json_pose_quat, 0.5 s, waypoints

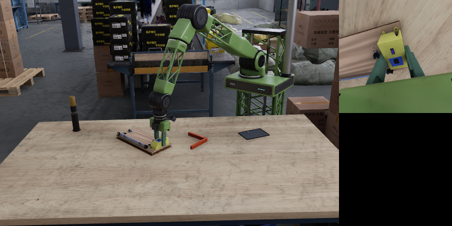R 930 -48 32, 3 -1 -100, 9 100 -1, 42. Base. Camera 2113 1073 845, -70 -62 -37, -65 76 -3
{"arm": {"position": [0.930, -0.048, 0.032], "rotation": [0.016, 0.044, 0.999, -0.006], "gripper": 0.042}, "base": [0.000, 0.000, 0.000]}

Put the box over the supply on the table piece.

{"arm": {"gripper": 0.056}}
